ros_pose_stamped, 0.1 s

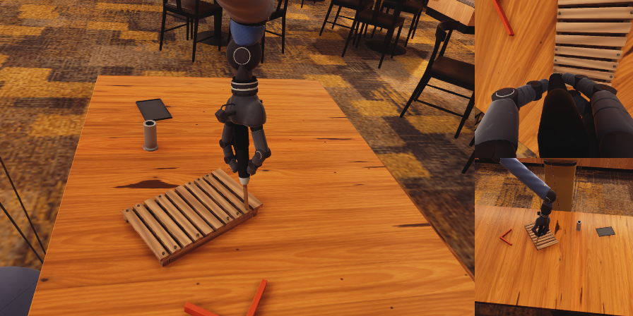R 798 -102 158, 8 -24 -97, -50 83 -24, 15, tips 0 -18 174, 15 23 178, -15 15 176. Base. Camera 592 -812 708, 20 79 -58, 98 -18 10
pose: {position: {x: 0.7981, y: -0.1018, z: 0.1584}, orientation: {x: -0.264, y: 0.956, z: -0.125, w: 0.009}}
gripper: {position: 0.0154}
thumb: {thumb_x: 0.0000, thumb_y: -0.0185, thumb_z: 0.1744}
index: {index_x: 0.0152, index_y: 0.0235, index_z: 0.1779}
middle: {middle_x: -0.0152, middle_y: 0.0154, middle_z: 0.1760}
base: {forward: 0.0000, left: 0.0000, turn_left: 0.000}

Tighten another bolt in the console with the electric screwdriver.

pose: {position: {x: 0.8049, y: -0.1135, z: 0.1587}, orientation: {x: -0.266, y: 0.961, z: -0.078, w: -0.003}}
gripper: {position: 0.0002}
thumb: {thumb_x: 0.0000, thumb_y: -0.0011, thumb_z: 0.1671}
index: {index_x: 0.0152, index_y: 0.0044, index_z: 0.1710}
middle: {middle_x: -0.0152, middle_y: 0.0063, middle_z: 0.1729}
base: {forward: 0.0000, left: -0.0001, turn_left: -0.001}
